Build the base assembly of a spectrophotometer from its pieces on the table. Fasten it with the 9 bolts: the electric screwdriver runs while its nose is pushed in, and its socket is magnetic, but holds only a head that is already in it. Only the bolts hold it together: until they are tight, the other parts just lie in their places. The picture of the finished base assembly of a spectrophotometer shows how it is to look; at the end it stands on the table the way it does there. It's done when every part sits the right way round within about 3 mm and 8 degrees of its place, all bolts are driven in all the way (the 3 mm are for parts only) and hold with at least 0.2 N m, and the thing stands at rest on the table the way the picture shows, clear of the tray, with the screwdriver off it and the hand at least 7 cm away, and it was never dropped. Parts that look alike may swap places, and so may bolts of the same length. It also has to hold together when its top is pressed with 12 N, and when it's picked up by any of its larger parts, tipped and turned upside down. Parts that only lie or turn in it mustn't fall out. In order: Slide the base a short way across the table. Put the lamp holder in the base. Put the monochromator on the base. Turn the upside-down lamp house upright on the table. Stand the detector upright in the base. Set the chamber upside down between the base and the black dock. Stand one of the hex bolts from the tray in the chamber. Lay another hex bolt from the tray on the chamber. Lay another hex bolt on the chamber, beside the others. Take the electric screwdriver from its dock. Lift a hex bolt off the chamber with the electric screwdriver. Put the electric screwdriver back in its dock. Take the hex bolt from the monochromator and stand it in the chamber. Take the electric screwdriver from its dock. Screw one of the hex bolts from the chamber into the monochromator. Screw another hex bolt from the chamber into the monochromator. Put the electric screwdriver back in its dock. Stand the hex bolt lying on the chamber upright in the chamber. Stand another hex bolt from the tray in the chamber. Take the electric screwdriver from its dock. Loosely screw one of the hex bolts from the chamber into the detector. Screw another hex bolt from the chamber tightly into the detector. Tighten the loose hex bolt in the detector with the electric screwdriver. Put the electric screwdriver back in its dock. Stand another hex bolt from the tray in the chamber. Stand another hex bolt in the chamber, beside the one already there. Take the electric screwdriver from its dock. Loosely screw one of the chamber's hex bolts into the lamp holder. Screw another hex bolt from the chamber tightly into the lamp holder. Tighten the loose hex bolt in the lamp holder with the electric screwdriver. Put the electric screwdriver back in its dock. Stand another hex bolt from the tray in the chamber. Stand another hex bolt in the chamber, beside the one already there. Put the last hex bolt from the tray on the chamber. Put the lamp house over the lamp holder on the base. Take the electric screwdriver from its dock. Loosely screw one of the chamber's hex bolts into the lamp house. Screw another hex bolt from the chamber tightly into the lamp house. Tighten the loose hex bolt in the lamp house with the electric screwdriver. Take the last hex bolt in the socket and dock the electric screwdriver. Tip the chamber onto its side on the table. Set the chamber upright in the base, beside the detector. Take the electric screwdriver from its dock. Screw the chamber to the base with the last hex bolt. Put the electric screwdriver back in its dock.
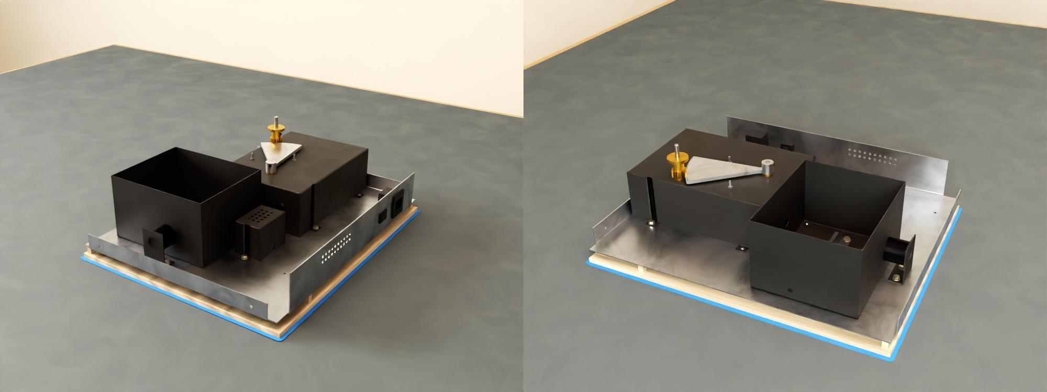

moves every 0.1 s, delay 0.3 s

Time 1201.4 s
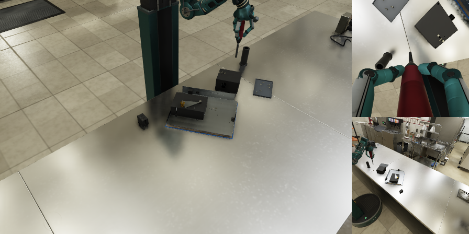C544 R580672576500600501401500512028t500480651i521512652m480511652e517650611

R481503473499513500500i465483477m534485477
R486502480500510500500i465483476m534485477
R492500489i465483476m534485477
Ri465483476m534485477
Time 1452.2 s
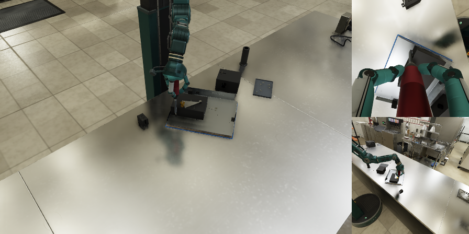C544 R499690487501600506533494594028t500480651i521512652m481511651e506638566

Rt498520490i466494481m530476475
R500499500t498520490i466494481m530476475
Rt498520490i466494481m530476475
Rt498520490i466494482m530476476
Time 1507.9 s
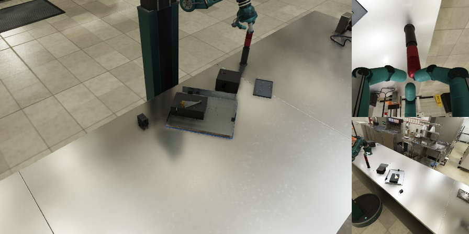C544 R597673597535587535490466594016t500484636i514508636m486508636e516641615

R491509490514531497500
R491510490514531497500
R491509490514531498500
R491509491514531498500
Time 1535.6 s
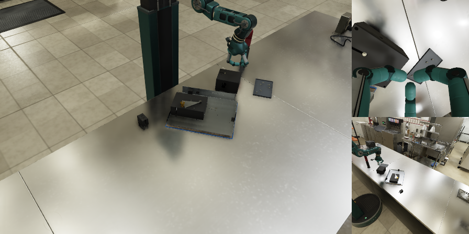C544 R588701557533594505594467498014t500484636i513507637m487508636e535634596

R519490501494467501500
R519490501494467502500
R519491501494467502500
R519491501494467501500
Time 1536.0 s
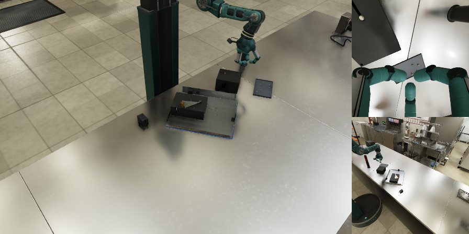C544 R596697558527596512584471547015t500484636i514508637m486508636e541632596

R519491502493467501500
R519490502493467502500
R519490501493468502500
R519490501494468502500
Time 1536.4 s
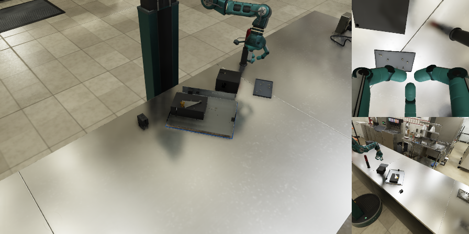C544 R604694558517598514551479583015t500484636i514508637m486508636e546630597

R519491501494467502500
R519491501493467502500
R518491502493468502500
R516492502494470502500
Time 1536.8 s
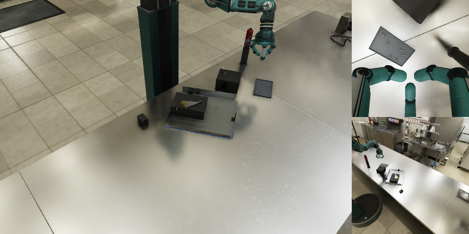C544 R612689558507599511506489599015t500484636i514508637m486508636e550628598

R514493501494474501500
R511495501496480501500
R507497501497488501500
R503498500499495500500
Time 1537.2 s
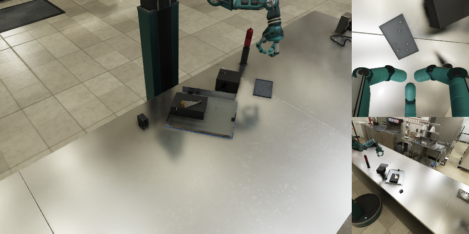C544 R619686558501600503462498593015t500484636i514508637m486508636e552627599

R500499500
hold
hold
hold
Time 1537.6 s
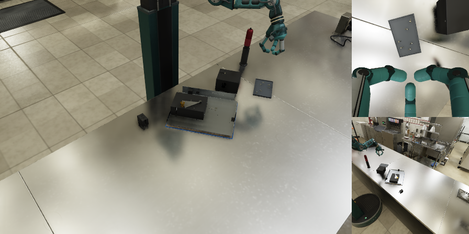C544 R621685558500600500452500588015t500484636i514508637m486508636e552627599

R500503500
R500509500e500506500
R500515500e500514500
R500520500e500522500
R500525500e500526500
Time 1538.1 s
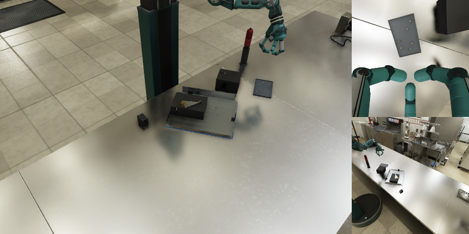C544 R621687558500600500452500588015t500484636i514508637m486508636e552628599

R500529500e500531500
R500532500e500535500
R500534500e501540500
R500535500e501545500
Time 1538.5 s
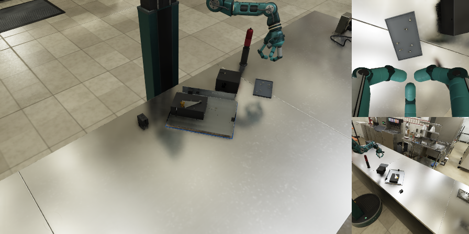C544 R621698558500600500452500588015t500484636i514508637m486508636e552637599

R501534499e501549500
R501532499e502552499
R501528500e502553500
R501523500e502552500
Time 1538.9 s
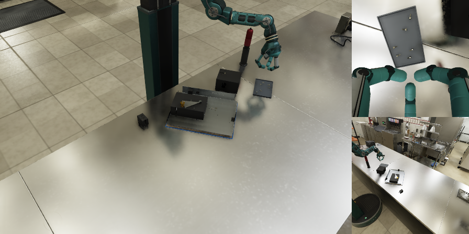C544 R621712558501600500452500588015t500484636i514508637m486508636e552648600

R501518500e502548499
R501513499e503541499
Re503532499
Re503522499
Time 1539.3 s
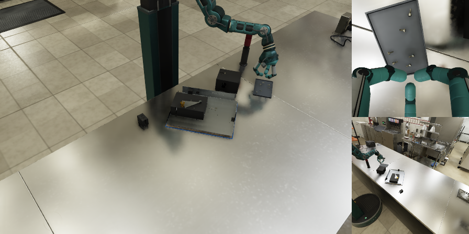C544 R621723558501600500452501588015t500484636i514508637m486508636e551658600

hold
hold
hold
hold
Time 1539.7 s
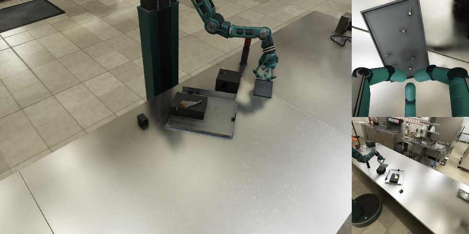C544 R621724558500600500452500588015t500484636i514508637m486508636e552666599

R500501500
hold
hold
hold
hold
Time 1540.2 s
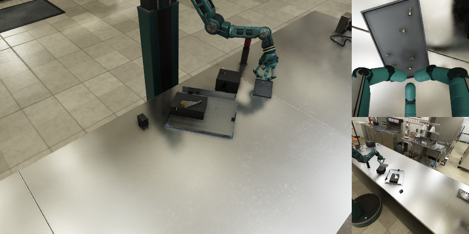C544 R621724558500600500452499588015t500484636i514508637m486508636e552666599

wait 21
R500503500500501500500t500501500i499499500
R500508500500502500500t500503499i496498498m503498499
R500512500500502500500m503498498
R499515500500502500500t500502499m503498498
R499514500500502500500t500499501i501501501m500500501
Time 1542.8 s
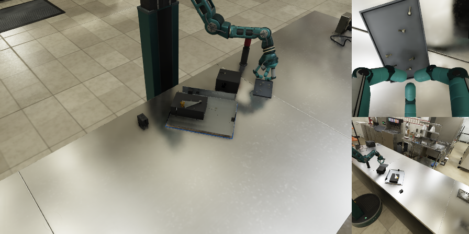C544 R621726558500600500454499589014t500485636i513508636m486508636e552665599

R499511500
R500507500
R500506500
R500504500
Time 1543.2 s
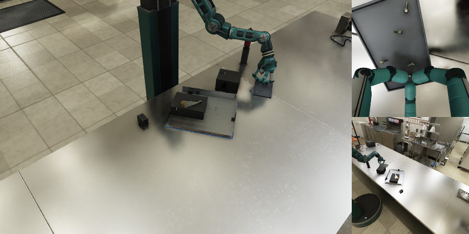C544 R621732558499600501456499590011t500486636i512507636m488507636e553665599

hold
hold
Rt500505500i496498500m504498500
Rt500502499i498499499m502499499
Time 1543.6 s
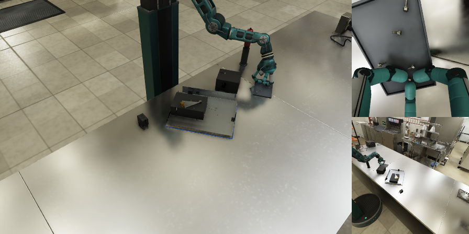C544 R621733558500600501456499590012t500486637i512507636m488507636e553665599

Rt500503498i496498498m503498498
Rt500502498i497498498m503498498
hold
hold
hold
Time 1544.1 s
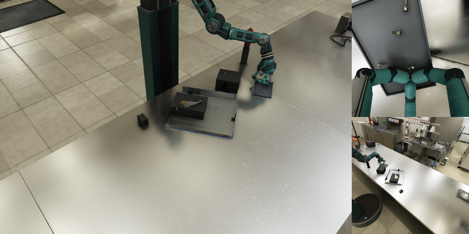C544 R621733558500600501456499590004t500489635i509505635m491505635e553665599

hold
hold
R499500499
hold
R498500498
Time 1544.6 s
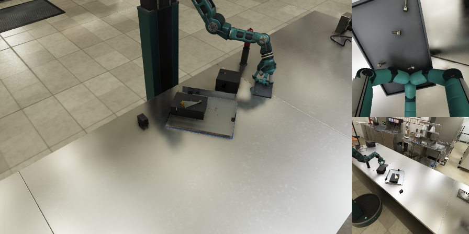C544 R621733558500600500456499590003t500489635i508504634m491505635e553665599

R498501498t500501500
R499502499t500501500m501500500
Rt500499500i501500500m499500500
Rt500497500i502501500m498501500
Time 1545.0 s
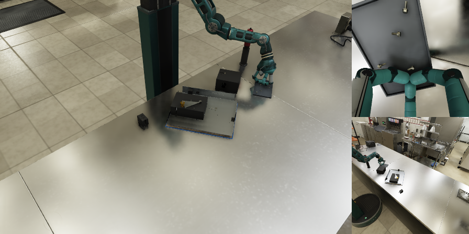C544 R620733558500600500456499590003t500489635i508504634m491505635e552665599

hold
hold
Rm498501501
Rm498501501
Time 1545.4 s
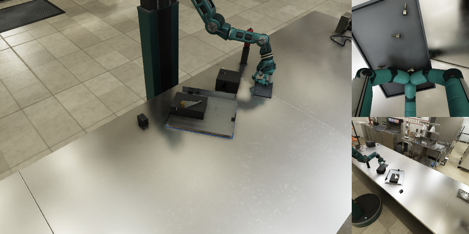C544 R620734557500600501456499590005t500488635i508505634m491505634e552665599

Rm498501501
Rt500499501i502501502m498501502
Rt500502500i498499500m502499500
Rt500505498i495497497m506497497
Rt500507496i491495494m509495494
R500501500t500507496i491495494m509495494
Rt500507496i491495494m509495494
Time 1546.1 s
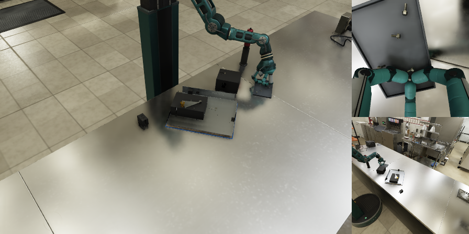C544 R620734558500600501456499590004t500489635i508505634m491505635e552665599

Rm509495493
R500501500t500507495i490494493m510494492
hold
hold
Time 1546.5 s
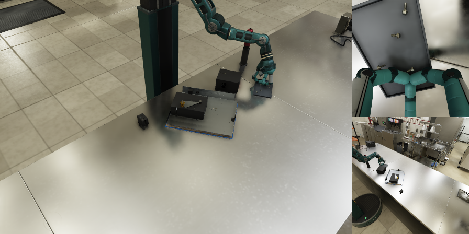C544 R620734558500600501456499590001t500490635i507504634m492504634e553665599

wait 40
R500500500
R500495500
R500489500i490494492
R499481500m510494491
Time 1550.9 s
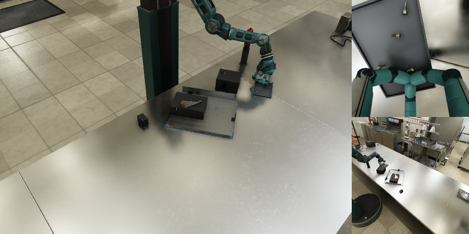C544 R620734558500600501456499590001t500490635i507504634m492504635e552665599

R492476500500502501500
R479474499500503504500
R467475500501504506500
R461475500501505506500
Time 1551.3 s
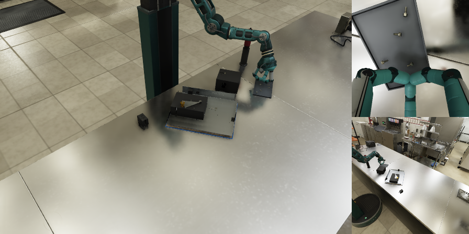C544 R619726558499600500457499590001t500490635i507504634m492504635e551666600

R459476500501506507500
R457480501501506507500
R455484501501506507500
R453489500501506506500
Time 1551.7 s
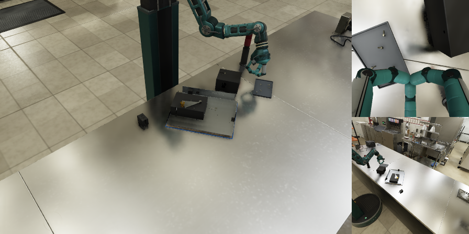C544 R603715558491600502464495593001t500490635i507504634m492504635e543671601

R452493499501505506500
R451498500501505505500
R453502500501506505500
R456505500501505505500
